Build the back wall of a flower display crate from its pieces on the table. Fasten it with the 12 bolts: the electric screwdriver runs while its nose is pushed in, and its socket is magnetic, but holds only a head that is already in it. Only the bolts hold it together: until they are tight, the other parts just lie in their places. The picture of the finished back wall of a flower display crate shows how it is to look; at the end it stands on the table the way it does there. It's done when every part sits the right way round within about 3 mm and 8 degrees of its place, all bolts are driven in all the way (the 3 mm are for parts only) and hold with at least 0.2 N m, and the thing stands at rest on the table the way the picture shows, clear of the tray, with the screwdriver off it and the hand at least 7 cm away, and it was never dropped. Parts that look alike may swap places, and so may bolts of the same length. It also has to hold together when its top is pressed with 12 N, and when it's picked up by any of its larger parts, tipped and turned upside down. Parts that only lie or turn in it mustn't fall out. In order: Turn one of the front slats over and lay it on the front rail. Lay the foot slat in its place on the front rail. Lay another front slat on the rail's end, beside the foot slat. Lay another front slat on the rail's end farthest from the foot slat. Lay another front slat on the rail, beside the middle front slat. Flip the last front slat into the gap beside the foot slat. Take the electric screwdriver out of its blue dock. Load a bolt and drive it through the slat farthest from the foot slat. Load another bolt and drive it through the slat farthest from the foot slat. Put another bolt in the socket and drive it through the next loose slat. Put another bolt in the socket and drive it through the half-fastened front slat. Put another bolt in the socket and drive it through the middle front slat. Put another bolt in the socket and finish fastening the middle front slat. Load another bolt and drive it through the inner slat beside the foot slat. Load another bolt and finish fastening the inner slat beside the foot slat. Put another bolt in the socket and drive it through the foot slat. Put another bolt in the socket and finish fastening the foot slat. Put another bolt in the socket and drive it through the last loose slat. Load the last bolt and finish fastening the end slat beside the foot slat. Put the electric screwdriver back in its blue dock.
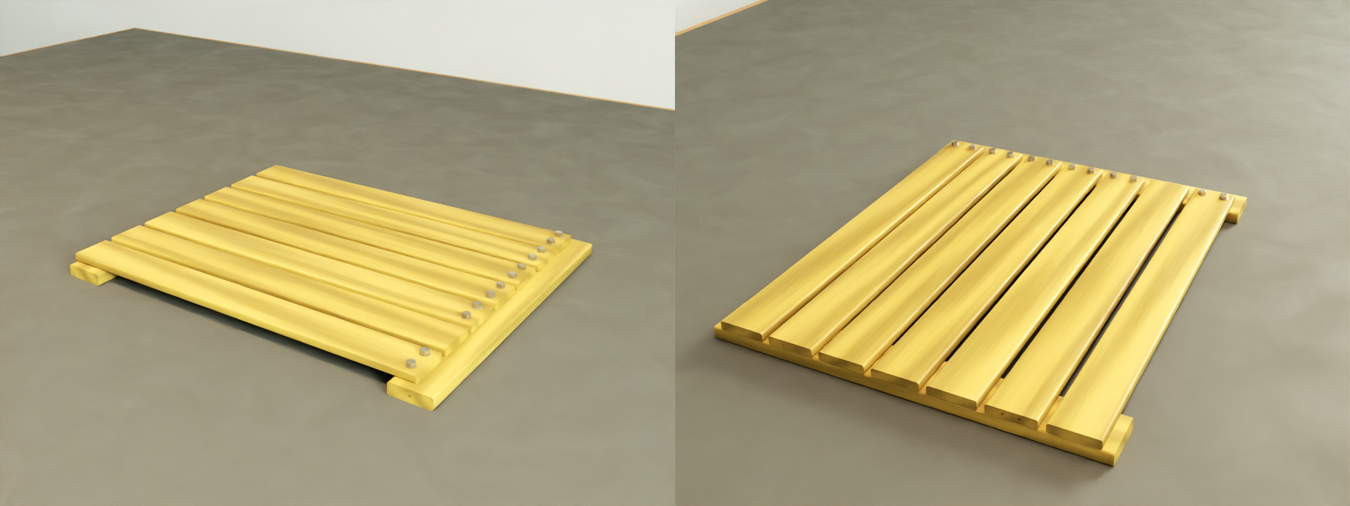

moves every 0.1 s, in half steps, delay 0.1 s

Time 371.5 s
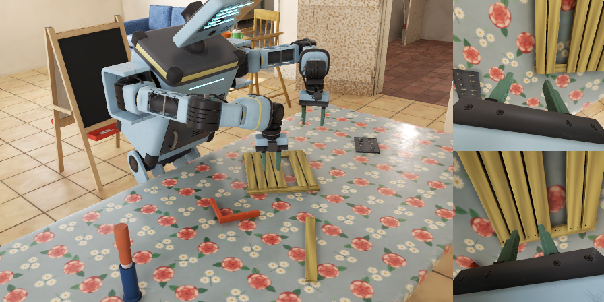C525 R534690602500600496600500502037e481614552 L578667653500600500404500527058e581613730

L498502501500500500500
R502498499
hold
hold
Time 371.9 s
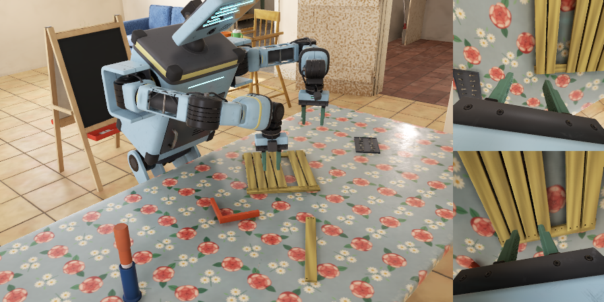C525 R534689602501600496600499502037e480614552 L578667653501600500404501527058e581613730

hold
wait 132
R499500494500500500521
R496500482500502500500
R492502462500506500500
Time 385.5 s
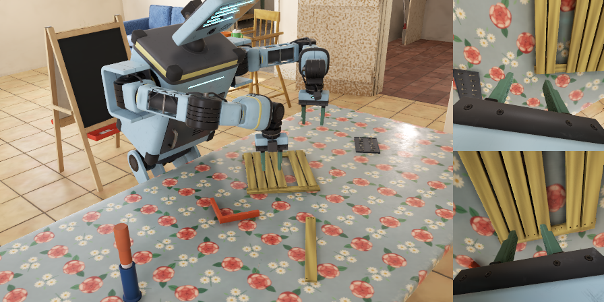C525 R534689601501600496600499502052e480614552 L578667653501600499404501527058e581613730

R487502440500508500500
R485502421502510499500
R482502410502510499500
R480504404500510500500
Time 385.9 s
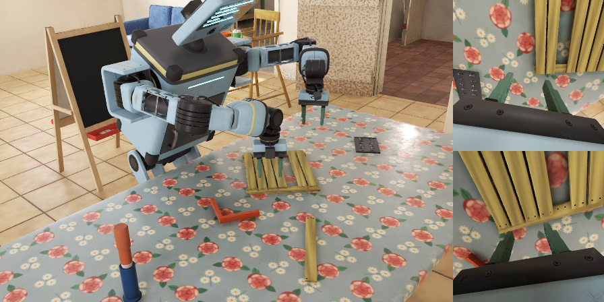C525 R530690584501600497600499495058e470613542 L578667653501600499404501527058e581613730

R480504404500512500500
R480504406500512500500
R480502406500512500500
R482502405500512500500
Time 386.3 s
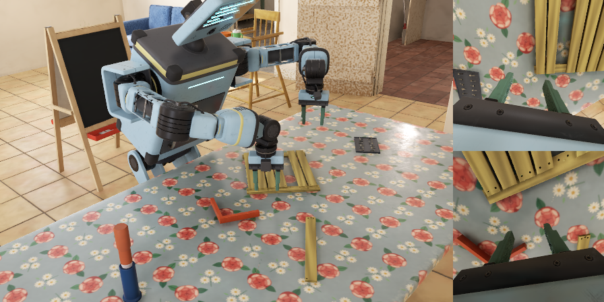C525 R526690564501600497599499486058e458614533 L578667653501600499404501527058e581613730

R481504403500512500500
R480506404501512502500
R479504407500512500500
R480502406500512500500e465498485
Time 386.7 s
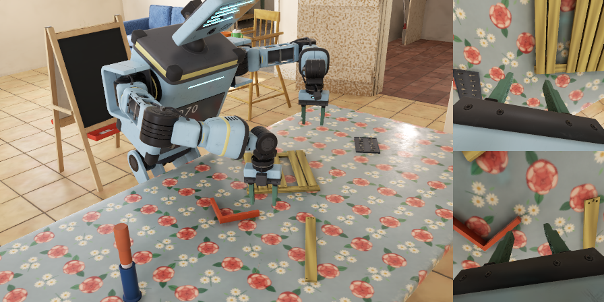C525 R521691543500600498597499477058e449615529 L578667653501600499404501527058e581613730

R481502403500512500500
R481502403500512500500
R480502406500512500500
R480504404500512500500
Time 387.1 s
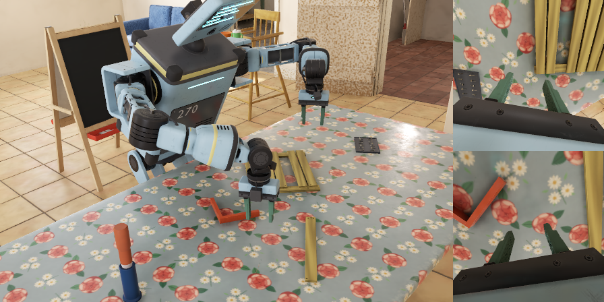C525 R517692522500600498595499468058e443616526 L578667653501600499404501527058e581613730

R480504404500512500500
R480504410500510500500
R483502418500510500500
R488502433498508501500
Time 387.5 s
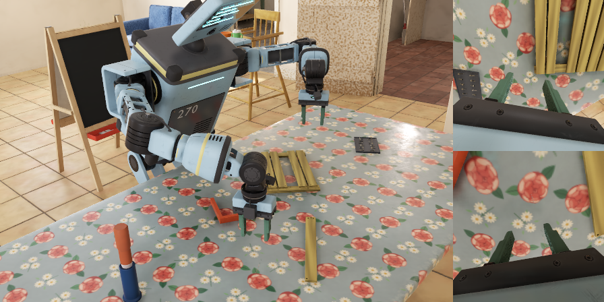C525 R513693502500600499592500461058e442618526 L578667653501600500404501527058e581613730

R492502453498506501500
R495502474
hold
R501500497
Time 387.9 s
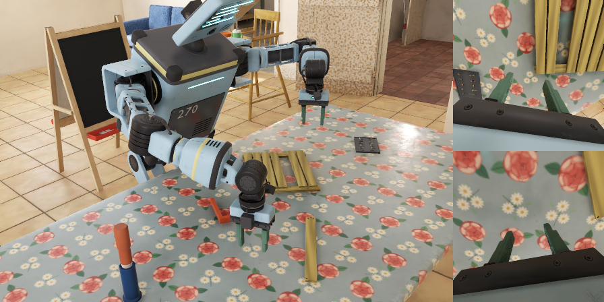C525 R511693496499600498591500458058e443619527 L578667653501600500404501527058e581613730

hold
hold
hold
hold
B501500506
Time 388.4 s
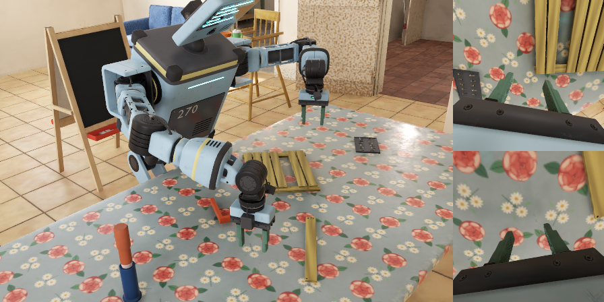C525 R511693496499600498591500458058e443619527 L578667653501600500404501527058e581613730

B502499520
B504499538
B505499552
B506499560
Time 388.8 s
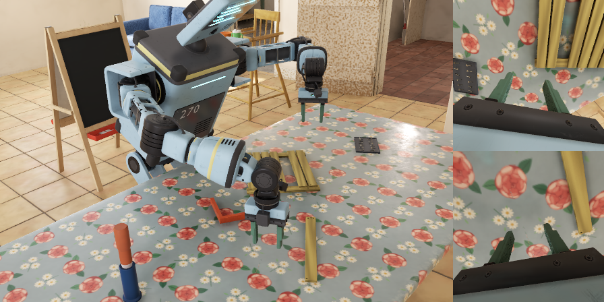C525 R529693501500600498595500468058e458619525 L579667665501600500401501517058e575613742

B506498560
B506498552
B504499537
B502500518
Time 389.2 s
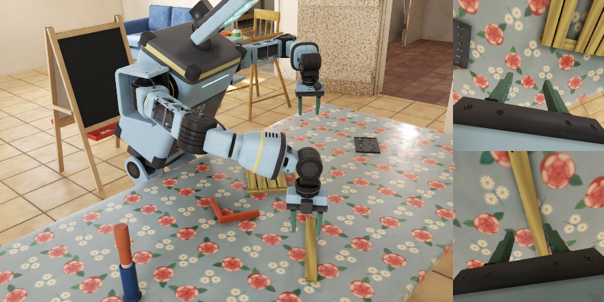C525 R554693514500600498598500483058e480619526 L578667683501600500400501501058e562613758

hold
hold
hold
R500500500
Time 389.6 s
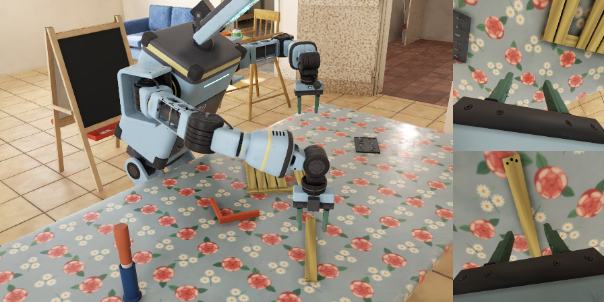C525 R555693514500600498599500483058e481619526 L578667683501600500400501501058e561613759

hold
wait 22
R500502500
R498508501
R497516499
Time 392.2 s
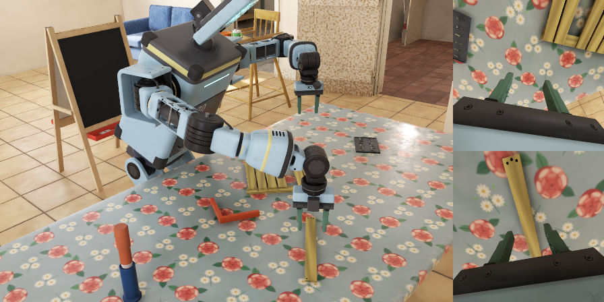C525 R555693514500600498599500483058e481619526 L578667684501600500400501501058e561613759

R497524497
R497528499
R498528501
R500526500
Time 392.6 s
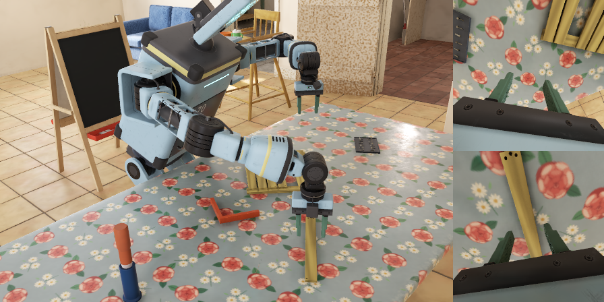C525 R554699514500600498599500483058e481622527 L578667683501600500400501501058e561613759

R502524499
R500522500
R500516500
R500510500
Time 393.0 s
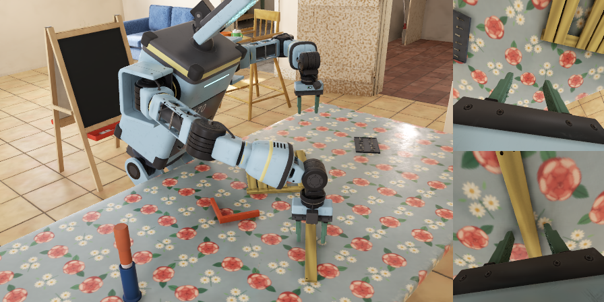C525 R554703514500600498599500483058e482625528 L578667683501600500400501501058e561613759

hold
hold
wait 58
R500500500500500500460
R500500500500500500460
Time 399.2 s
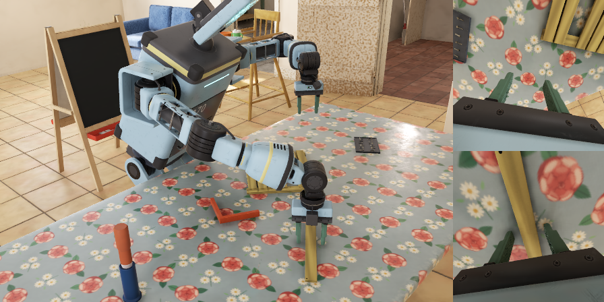C525 R554704514500600498599500483054e482625528 L578667684501600500400501501058e561613759

R500500500500500500460
R500500500500500500460
hold
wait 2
R500492500 L503494488495502502500
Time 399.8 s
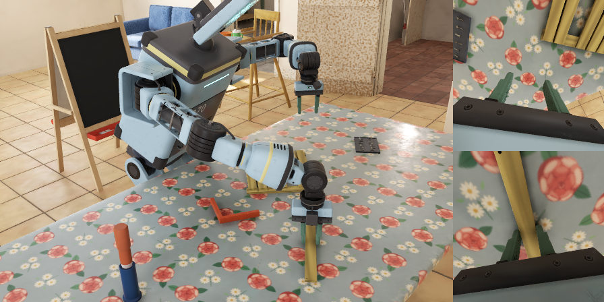C525 R554704514500600498599500483030e482625528 L578667683501600500400501501058e561613759

R500482500 L506486473485506506500
R502468504502500499500 L510472454475510513500
R505456511505502498500 L514460437464512518500
R510442524511504495500 L518452422456514519500
